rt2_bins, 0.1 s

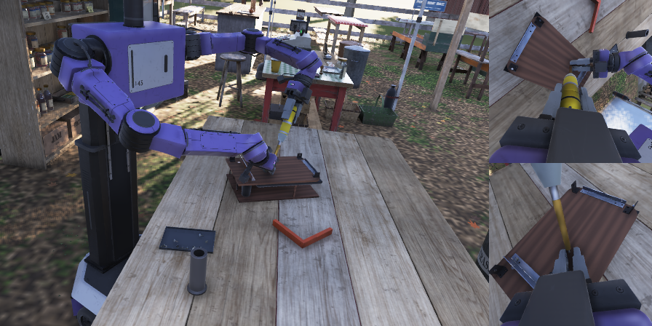R 517 174 92, -3 74 -67, 100 4 0, 14. L 513 285 254, 2 -51 -86, -26 -83 49, 34. Base. Camera 1014 -883 685, -44 78 -45, 84 53 10

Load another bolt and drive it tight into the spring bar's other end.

0 128 127 128 128 128 128 218 128 128 129 128 128 128 254 128 128 128
